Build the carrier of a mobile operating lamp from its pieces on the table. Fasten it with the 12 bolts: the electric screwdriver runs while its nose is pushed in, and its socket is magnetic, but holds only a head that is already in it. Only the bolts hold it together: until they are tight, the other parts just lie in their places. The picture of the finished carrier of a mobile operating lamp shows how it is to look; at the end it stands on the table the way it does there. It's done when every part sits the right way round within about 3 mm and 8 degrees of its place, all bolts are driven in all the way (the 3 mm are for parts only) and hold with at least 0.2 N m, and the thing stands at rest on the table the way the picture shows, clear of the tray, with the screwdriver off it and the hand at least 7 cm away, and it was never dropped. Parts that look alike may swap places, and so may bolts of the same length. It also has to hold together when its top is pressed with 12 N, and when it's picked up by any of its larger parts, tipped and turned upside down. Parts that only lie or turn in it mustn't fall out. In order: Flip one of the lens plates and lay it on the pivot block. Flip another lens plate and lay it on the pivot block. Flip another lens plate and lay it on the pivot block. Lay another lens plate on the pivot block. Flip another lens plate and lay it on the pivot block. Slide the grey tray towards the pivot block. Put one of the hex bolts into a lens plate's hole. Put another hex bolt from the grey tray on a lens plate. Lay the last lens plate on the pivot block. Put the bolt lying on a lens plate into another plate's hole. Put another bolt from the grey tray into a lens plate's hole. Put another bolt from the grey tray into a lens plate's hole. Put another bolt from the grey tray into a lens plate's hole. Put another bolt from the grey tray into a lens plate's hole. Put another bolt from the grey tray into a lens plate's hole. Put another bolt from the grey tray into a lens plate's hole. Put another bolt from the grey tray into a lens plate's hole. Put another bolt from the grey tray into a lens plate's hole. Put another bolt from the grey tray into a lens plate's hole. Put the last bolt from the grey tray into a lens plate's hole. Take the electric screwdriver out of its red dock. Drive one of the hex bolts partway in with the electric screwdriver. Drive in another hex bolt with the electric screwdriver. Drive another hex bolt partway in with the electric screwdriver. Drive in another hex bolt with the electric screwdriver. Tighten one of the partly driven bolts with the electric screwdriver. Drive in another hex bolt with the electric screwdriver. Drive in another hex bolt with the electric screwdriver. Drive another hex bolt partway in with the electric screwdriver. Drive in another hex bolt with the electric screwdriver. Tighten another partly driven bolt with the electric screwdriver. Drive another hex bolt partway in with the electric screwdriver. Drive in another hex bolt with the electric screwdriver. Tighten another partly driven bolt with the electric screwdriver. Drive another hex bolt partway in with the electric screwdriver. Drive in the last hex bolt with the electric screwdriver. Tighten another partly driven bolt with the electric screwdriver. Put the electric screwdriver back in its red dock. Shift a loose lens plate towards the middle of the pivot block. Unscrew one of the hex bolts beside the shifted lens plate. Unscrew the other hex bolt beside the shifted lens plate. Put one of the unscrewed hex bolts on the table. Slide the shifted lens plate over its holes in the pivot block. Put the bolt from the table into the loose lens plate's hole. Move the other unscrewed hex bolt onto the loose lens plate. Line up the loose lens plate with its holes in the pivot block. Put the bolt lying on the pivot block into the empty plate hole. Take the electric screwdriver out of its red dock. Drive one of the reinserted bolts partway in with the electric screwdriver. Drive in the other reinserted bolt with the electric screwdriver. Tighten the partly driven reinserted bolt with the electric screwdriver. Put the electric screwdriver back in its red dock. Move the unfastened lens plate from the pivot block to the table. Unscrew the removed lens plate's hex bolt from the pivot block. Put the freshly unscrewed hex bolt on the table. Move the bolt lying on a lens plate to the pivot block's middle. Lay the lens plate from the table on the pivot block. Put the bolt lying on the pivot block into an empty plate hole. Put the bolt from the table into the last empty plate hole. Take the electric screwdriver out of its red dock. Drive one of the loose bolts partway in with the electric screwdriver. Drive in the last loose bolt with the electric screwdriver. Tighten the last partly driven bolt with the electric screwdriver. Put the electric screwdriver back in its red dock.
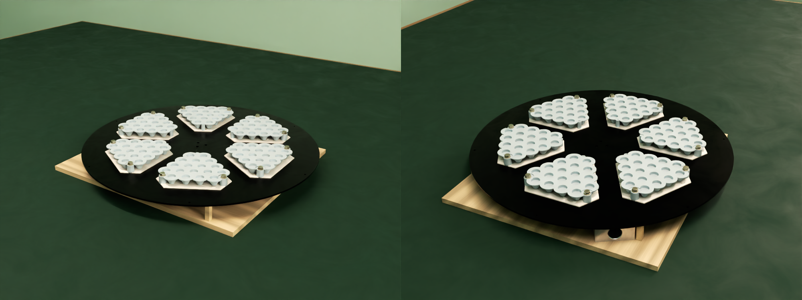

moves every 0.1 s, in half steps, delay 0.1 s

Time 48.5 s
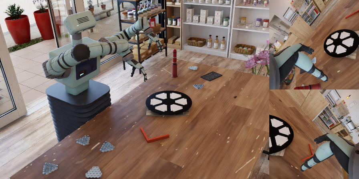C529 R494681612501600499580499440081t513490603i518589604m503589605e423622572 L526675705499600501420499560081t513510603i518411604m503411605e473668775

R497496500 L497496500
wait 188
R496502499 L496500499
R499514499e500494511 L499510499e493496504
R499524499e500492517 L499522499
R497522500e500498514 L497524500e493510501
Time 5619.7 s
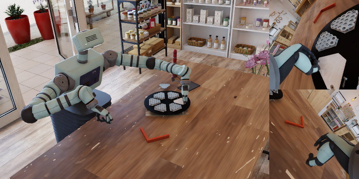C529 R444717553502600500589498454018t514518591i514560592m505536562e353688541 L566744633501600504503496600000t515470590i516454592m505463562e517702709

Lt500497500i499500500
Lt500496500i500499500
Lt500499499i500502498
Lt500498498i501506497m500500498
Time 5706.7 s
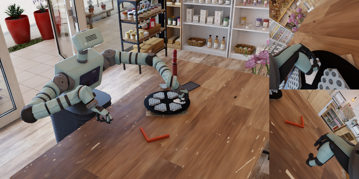C529 R444717553502600500589498454018t514518591i514560592m505536562e353688541 L565744638497600499418497443000t515468590i516454592m505463554e517689693

hold
hold
hold
Lt500498499i500502499
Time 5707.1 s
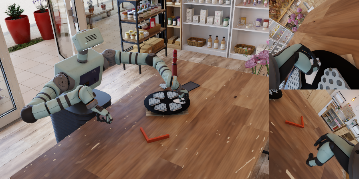C529 R444717553502600500589498454018t514518591i514560592m505536562e353688541 L565744638497600499418497443000t515468590i516454592m505463554e517689693

Lt500499500i500501500
Lt500501500i500499500
Lt500502500i500498500
Lt500503500i500497500
Lt500504500i500497500
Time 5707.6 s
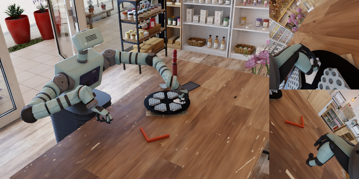C529 R444717553502600500589498454018t514518591i514560592m505536562e353688541 L565744638497600499418497443000t515469590i516453591m505463554e517689693

Lt500505500i499493500m500500503
Lm500500505
Li499496500m500501506
Lt500502501m500500505
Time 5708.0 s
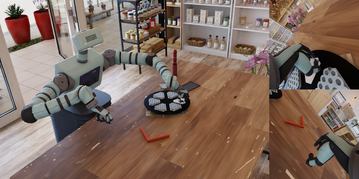C529 R444717553502600500589498454018t514518591i514560592m505536562e353688541 L565744638497600499418497443006t515474590i515446591m505463557e517689693

Lm500500504
hold
hold
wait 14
L499496501499510499500
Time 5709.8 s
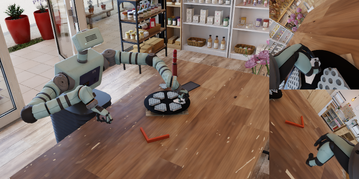C529 R444717553502600500589498454018t514518591i514560592m505536562e353688541 L565744638497600499418497443008t515475591i515446591m505463562e517689693

L500496503499526499500
L501498504500546500500e507498535
L501498504500562500500i500501500
L500496503500570500500
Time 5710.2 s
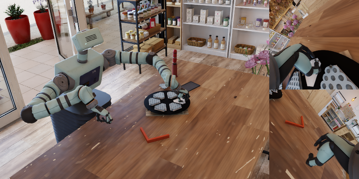C529 R444717553502600500589498454018t514518591i514560592m505536562e353688541 L566744638497600500406497467008t515475591i515446592m505463562e518688701

L500496503499572501500
L499498501499574501500
L500496500499574501500
L500496500499574501500
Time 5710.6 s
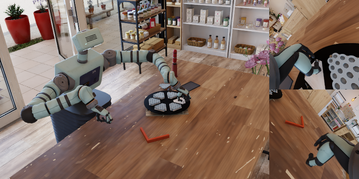C529 R444717553502600500589498454018t514518591i514560592m505536562e353688541 L566744637497600502403496522008t515475591i515446592m505463562e518689713

L500496500497574500500
L501496501497572500500
L501496501499572501500
L499496501499574501500
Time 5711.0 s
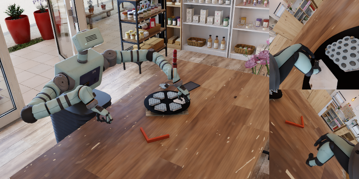C529 R444717553502600500589498454018t514518591i514560592m505536562e353688541 L567744636498600504429496571008t515475591i515446592m505463562e518691719

L499496501499574501500
L500496500499572499500
L499498501499572499500
L497498500500562500500
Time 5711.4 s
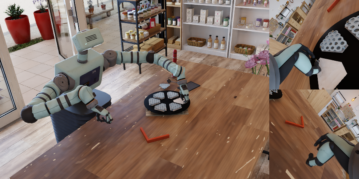C529 R444717553502600500589498454018t514518591i514560592m505536562e353688541 L567744635500600504478496597008t515475591i515446592m505463562e518697715

L497498500500548500500
L499496501500528500500
L499496501500510500500
hold
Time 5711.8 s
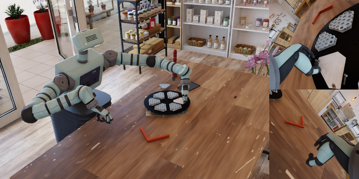C529 R444717553502600500589498454018t514518591i514560592m505536562e353688541 L566744635501600503508497600008t515475591i515446592m505463562e518699709

L497496503
hold
hold
hold
hold
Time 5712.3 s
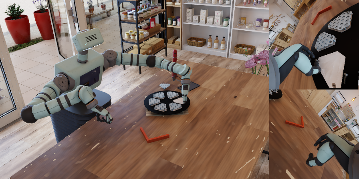C529 R444717553502600500589498454018t514518591i514560592m505536562e353688541 L566744635501600503509497600008t515475591i515446592m505463562e518698709

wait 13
Lt500495500i501505500
hold
hold
Li500505500
Lt500498499i500505500
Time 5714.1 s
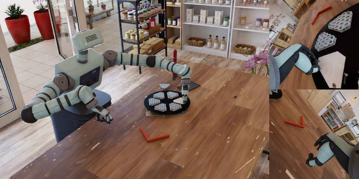C529 R444717553502600500589498454018t514518591i514560592m505536562e353688541 L566744635501600503509497600001t515471591i516452592m505463562e518698709

Lt500498500i500505500
Lt500497500i500501500
Lt500496500i500500499
Lt500496500
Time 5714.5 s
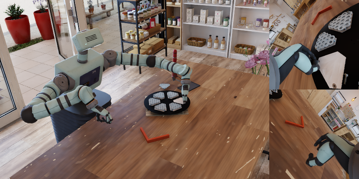C529 R444717553502600500589498454018t514518591i514560592m505536562e353688541 L566744635501600503509497600000t515468591i515454592m505463562e518698709

Lt500499499i501504499
Lt500498498i501506497m500500498
Li501507497m500500497
hold
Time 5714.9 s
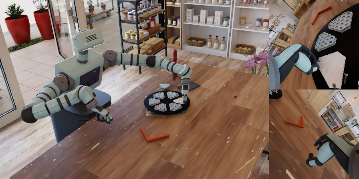C529 R444717553502600500589498454018t514518591i514560592m505536562e353688541 L566744634501600503509497600000t514468590i515454592m505463560e518698709

Lm500500497
hold
Lm500500497
L500498503
Lm500500497
L499498504500494500500
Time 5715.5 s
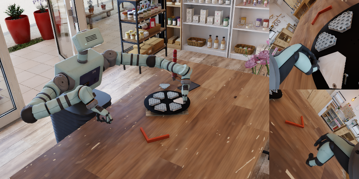C529 R444717553502600500589498454018t514518591i514560592m505536562e353688541 L566744634501600503509497600000t514468590i516454592m505463556e518698709

L499498504500484500500
L499498504500472500500m500499499
L499498504500458500500e500484528
L499498504500450500500t501496498
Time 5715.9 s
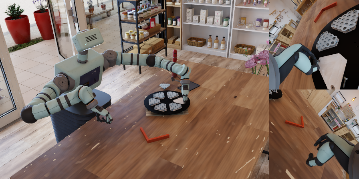C529 R444717553502600500589498454018t514518591i514560592m505536562e353688541 L567744635500600504492496600000t514468590i516454592m506463554e518696714

L499498504500446500500
L496498504499446499500
L496498504499446499500
L497498503500446500500
